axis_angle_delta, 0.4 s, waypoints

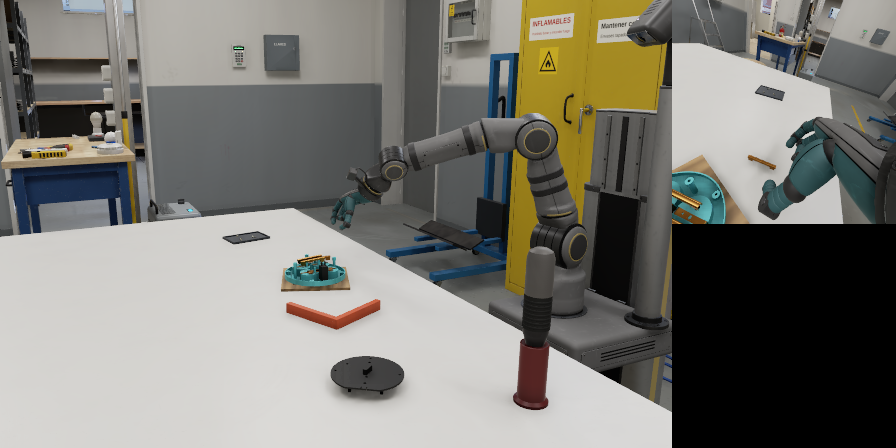R 500 -279 94, 49 0 -87, -6 -100 -4, 33, tips 13 7 95, 13 68 93, 5 37 62. Base. Camera 1077 1048 448, -39 -89 -23, -92 40 -1

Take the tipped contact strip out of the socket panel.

position: 4.7 8.5 -0.1; rotation: 0.01 0.94 -0.35 14.1; gripper: 1.2; thumb: 0.1 1.6 -0.4; index: 0.2 -1.1 -0.2; middle: 0.0 0.0 -0.1
base: -0.1 -0.1 0.0
